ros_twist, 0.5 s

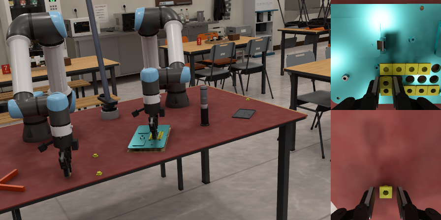R 592 -420 792, 0 -1 -100, -90 44 0, 34. L 518 12 813, 0 1 -100, -80 60 0, 19. Camera 1955 -729 1427, -83 47 -30, 50 86 -6

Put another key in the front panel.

right_twist: {linear: {x: 0.000, y: 0.000, z: 0.000}, angular: {x: 0.00, y: 0.00, z: 0.01}}
right_gripper: {position: 0.029}
left_twist: {linear: {x: 0.001, y: 0.000, z: -0.002}, angular: {x: 0.00, y: 0.00, z: 0.00}}
left_gripper: {position: 0.013}
